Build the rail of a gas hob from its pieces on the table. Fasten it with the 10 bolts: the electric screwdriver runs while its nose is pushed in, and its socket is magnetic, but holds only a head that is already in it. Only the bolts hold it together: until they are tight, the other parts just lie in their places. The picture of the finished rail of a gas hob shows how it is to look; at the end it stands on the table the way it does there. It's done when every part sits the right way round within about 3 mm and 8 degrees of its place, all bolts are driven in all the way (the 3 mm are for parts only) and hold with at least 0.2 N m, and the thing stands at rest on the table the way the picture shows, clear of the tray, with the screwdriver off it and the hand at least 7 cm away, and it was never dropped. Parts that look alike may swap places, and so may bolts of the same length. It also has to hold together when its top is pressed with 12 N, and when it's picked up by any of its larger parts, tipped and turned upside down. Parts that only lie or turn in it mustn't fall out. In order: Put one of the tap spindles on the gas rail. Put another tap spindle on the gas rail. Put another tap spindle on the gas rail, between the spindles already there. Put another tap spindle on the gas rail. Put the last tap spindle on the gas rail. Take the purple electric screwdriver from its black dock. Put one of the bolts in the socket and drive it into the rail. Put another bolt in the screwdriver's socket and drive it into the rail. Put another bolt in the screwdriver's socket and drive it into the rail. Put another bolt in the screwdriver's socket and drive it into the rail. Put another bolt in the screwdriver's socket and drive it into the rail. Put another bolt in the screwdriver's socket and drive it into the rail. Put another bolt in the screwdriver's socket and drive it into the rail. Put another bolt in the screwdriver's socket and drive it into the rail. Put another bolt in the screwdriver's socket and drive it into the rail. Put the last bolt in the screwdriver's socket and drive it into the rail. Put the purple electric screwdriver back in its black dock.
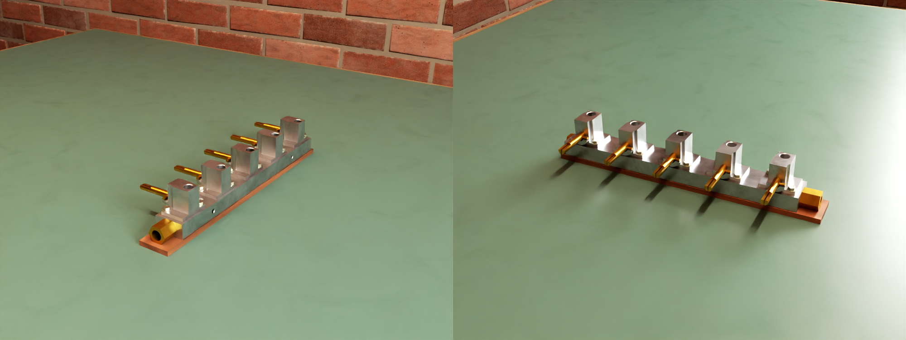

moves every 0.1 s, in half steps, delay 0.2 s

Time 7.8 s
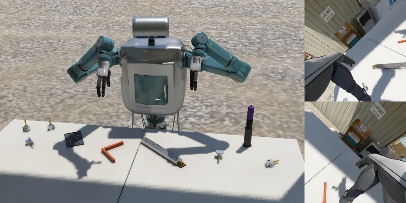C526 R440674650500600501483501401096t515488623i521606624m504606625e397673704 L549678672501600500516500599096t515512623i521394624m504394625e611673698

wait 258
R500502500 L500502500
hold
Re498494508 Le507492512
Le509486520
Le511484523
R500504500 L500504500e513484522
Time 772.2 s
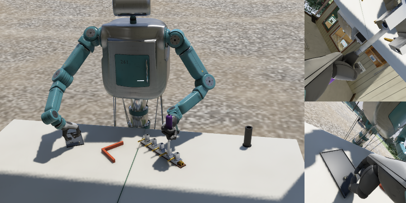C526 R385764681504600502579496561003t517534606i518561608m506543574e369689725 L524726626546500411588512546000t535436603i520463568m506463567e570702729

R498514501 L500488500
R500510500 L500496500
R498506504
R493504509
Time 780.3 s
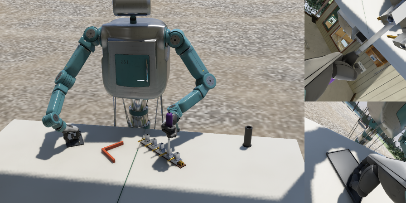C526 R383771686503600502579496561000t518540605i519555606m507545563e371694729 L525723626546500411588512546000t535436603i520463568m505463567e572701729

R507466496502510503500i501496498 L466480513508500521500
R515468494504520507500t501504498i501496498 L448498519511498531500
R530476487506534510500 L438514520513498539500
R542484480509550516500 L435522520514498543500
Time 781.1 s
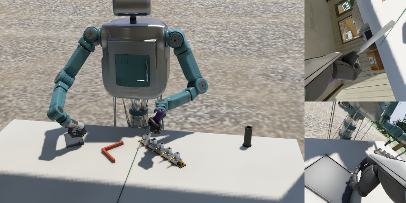C526 R393761682493599511597505524000t518540605i519554607m507545563e369695734 L505725633542529414576540551000t535436603i520463568m505463567e560708733

R547492477513564506500 L433530523512496544500
R544492476512562505500 L432528522512496544500
R540494477510560501500 L436526521512496540500
R540494477511560498500 L440524521510494536500
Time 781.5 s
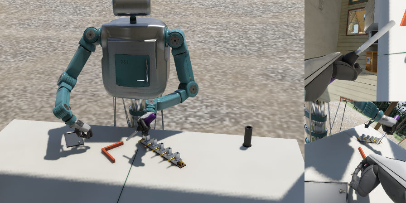C526 R403759677494597524597511478000t518540605i519554607m507545563e372698736 L489732638532549419558557558000t535436603i520463568m505463567e547713736

R541492478511560496500 L456518516507496528500
R542492480510562494500 L474510511505498516500
R543492479511562491500 L487504505503500510500
R544494481512562488500 L493502504503500505500
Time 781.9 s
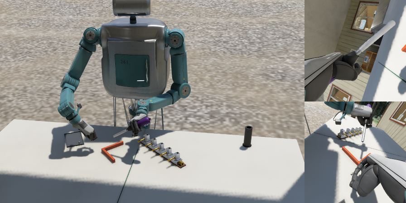C526 R412758672508595531578514439000t518540605i519554607m507545563e375702739 L478737642522560423541566563000t535436603i520463568m505463567e536715739

R543494479511562487500i501495497 L497500502
R542494480511562484500 Lm500490491
R542494480509562481500
R542496480508560479500
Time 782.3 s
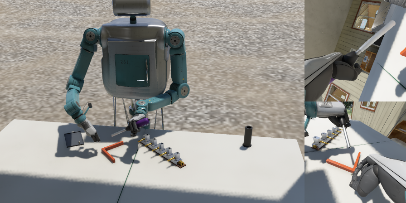C526 R422756667531590530544515411000t518540605i519554607m507545563e380706743 L477737642521561424539566564000t535436603i520463568m505463567e535716739

R541496483508554479500
R541494487507548480500
R538490489504536484500e533514520 Lm501490490
R534488491502522492500e512504505
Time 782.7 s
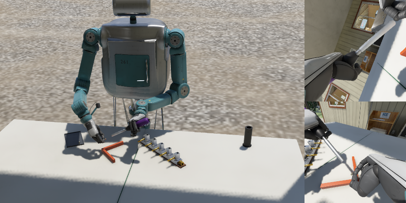C526 R432755663555581518506518402000t518540605i520554607m507545563e389711749 L477737642521561424539566564000t535436603i520463568m505463567e535716739

R525490492500510496500
R518494494501506497500
R511496498501504497500
R506496499
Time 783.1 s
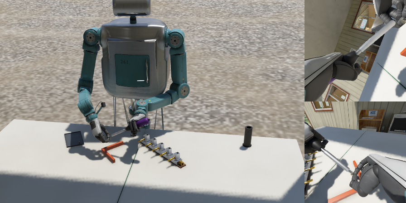C526 R439752661563577510493519402000t518540605i520554607m507545563e394713751 L477737642521561424539566564000t535436603i520463568m506463567e535716739

hold
R500500500500500500500 Lm500490490
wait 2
Rt501504499
hold
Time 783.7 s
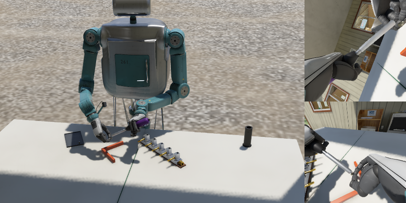C526 R440752660564577510491520402000t518540605i520554607m507545563e395713751 L477737642521561424539566564000t535436603i520463568m506463567e535716739

Rt501506497i501493496
Rt502511493i502488492m500499501
Rt502514491i503486490
Rt502515491m500500499
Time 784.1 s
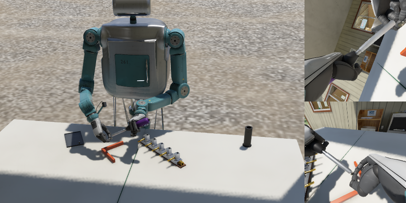C526 R440752660564577510491520402000t518540605i520554607m507545563e395713751 L477737642521561424539566564000t535436603i520463568m505463567e535716739

hold
hold
hold
hold
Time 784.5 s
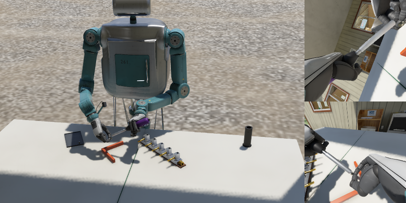C526 R440752660563577510491520402000t518541606i519554607m507545562e395713751 L477737642521561424539566564000t535436603i520463568m505463567e535716739

hold
hold
hold
hold
hold
Lm500490489
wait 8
Ri503485489
hold
hold
hold
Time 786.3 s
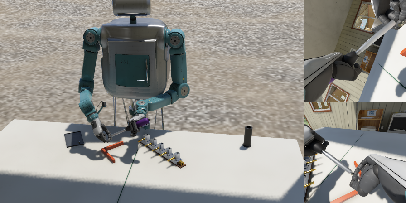C526 R440752660563577510491520402000t518541606i519554607m507545562e395713751 L477737642521561424539566564000t535436603i520463568m505463567e535716739

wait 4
Lm501490490
Rt502514492
hold
Ri503485489 Lm500490490
hold
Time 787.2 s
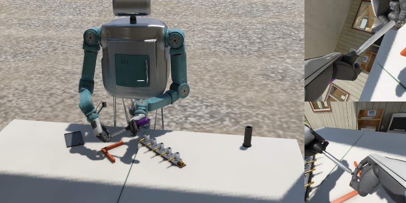C526 R440752660563577510491520402000t518541606i520554607m507545562e395713751 L477737642521561424539566564000t535436603i520463568m506463567e535716739

hold
hold
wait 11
R498492504
R495484508
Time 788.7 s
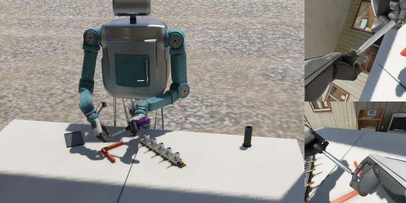C526 R440752660563577510491520402000t518541606i519554608m507545562e395713751 L477737642521561424539566564000t535436603i520463568m506463567e535716739

R495484508
R498488504
R501492502
R504494500
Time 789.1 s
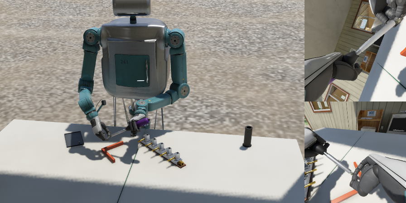C526 R439749661563577510491519402000t518541606i519554608m507545562e394713752 L477737642521561424539566564000t535436603i520463568m506463567e535716739

R508496498
R510494497
R511494498
R511492498
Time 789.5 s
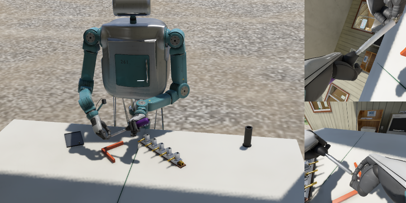C526 R440748661563577510491520402000t518541606i519554608m507545562e395713752 L477737642521561424539566564000t535436603i520463568m505463567e535716739

R513490499e500500496
R518490499e495498491
R515490498
R512490497e490496492
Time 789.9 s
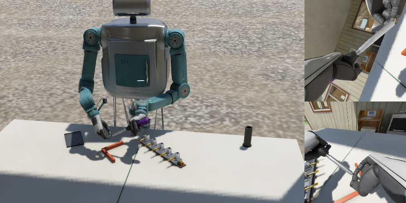C526 R441747661563577510491520402000t517541606i519554608m507545562e395713751 L477737642520562424539566564000t535436603i520463568m505463567e536716739

R511492496 L493502504499498498500
Li502492489
R503498498i504485488
R498500501
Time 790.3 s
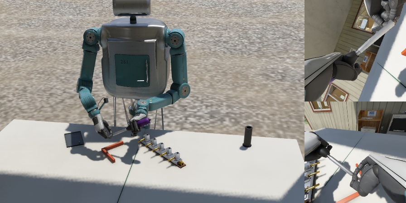C526 R442746661563577510491520402000t517541606i519554608m507545562e393713750 L477737642520562424539566564000t535436603i520463568m505463567e536716739

R499502503
R501500502
L497500502
hold
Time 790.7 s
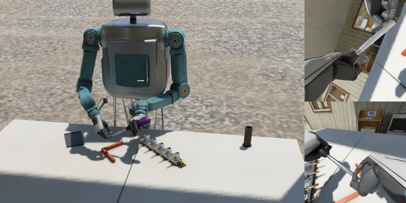C526 R441747661563577510491520402000t517541606i519554608m507545562e392713751 L477737642520562424539566564000t535436603i520463568m505463567e535716739

hold
hold
hold
hold
Li501492489m500490491
hold
hold
hold
hold
hold
hold
Lm501490490
hold
hold
Rt503513492
hold
Lm500490490
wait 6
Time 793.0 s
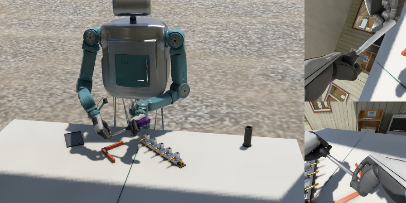C526 R441747661563577510491520402000t517541606i519554608m507545562e392713751 L477737642520562424539566564000t535436603i520463568m505463567e535716739

hold
hold
hold
hold
Lm500490489
hold
hold
Li502492490
Ri504484487
hold
Lm501490490
hold
hold
Rt503513493
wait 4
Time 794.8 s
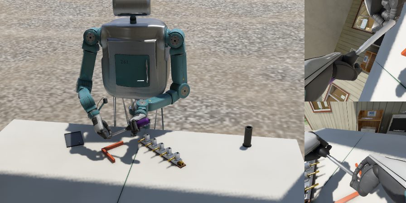C526 R441747661563577510491520402000t517541606i519554608m507545562e392713751 L477737642520561424539566564000t535436603i520463568m506463567e535716739

hold
hold
hold
hold
hold
hold
hold
Lm500490490
Li501492489
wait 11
Li501492490
hold
hold
hold
hold
hold
hold
hold
hold
hold
Li502492490
hold
hold
hold
hold
R504500500t502506497i502491494
Rt500501500i500499500
Rt500499500i500501500
Rt500498500i500502500
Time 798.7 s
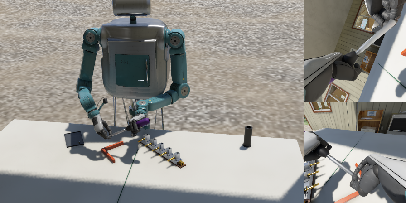C526 R441747661563577510491520402000t517541606i519554608m507545562e392713751 L477737642520561424539566564000t535436603i520463568m505463567e535716739

Rt500497500i500503500
Rt500496500i499503500
Rt500495500i499505500m500499504
Rm500498507
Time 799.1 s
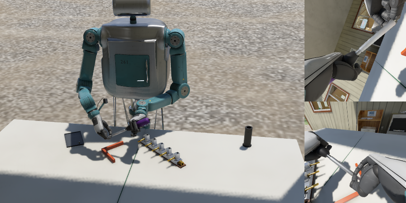C526 R441747661563577510491520402000t517539606i519556608m507545562e392713751 L477737642520561424539566564000t535436603i520463568m505463567e535716739

Ri499504499m500498508 Li501492489
Ri500501500m500500506
R492504502i500499500m500501505
R477512504i500498500m500500502
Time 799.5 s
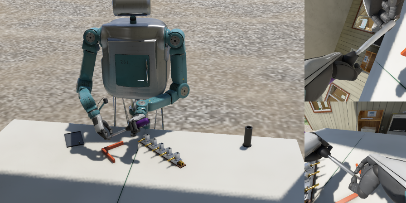C526 R442747661564577510491520402002t517535606i518561608m507543569e393713751 L477737642521561424539566564000t535436603i520463568m505463567e535716739

R469518507i500499500m500500502 L504496500e509498492
R467518508t501503499i501498499 L511492498501500497500
R475514505t501506498i501495498m500500498 L526480494499502491500e531496489
Rt501508496i501493496m500500497 L546466487497504483500
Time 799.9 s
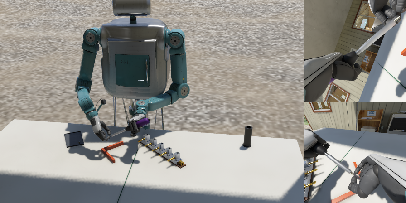C526 R437750662564577510491520402003t517534606i518561608m507543573e389712753 L477737642521561424539566564000t535436603i520463568m505463567e536715738

Rt501506497m500500497 L558452480495504475500
Rt499496502i499503502m500500502 L567444477491504466500
Rt499494503m500500502 L575444477488506460500
Rm500500502 L581452480488506456500e580470478
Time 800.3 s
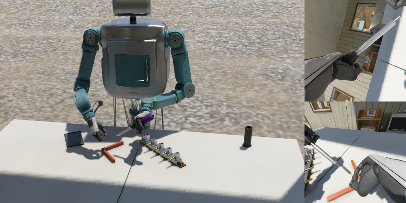C526 R435751662564577510491520402000t518541603i519555604m507543571e389712753 L486730640526556422548563561000t535436603i520463568m505463567e544714736

Rt500497501m499500502 L583460479487504454500
L577468478488504456500
L575472474488504456500
L579476472487502454500
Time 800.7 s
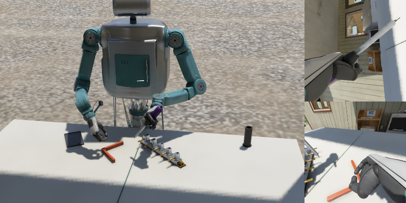C526 R435751662564577510491520402001t517535606i518559608m506543574e389712753 L505718634539535415571547552000t535436603i520463568m505463567e564706732

L582482473487502454500
L583492475486502457500e555456491
L568506478490500467500
L543522486494500478500
